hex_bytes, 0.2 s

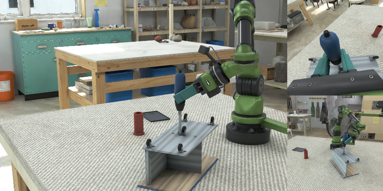R 107 291 1212, -80 53 28, 33 0 94, 32. Camera 540, 0 23 97, 100 2 0

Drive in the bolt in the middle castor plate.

7F77DC7F3800800800FF5
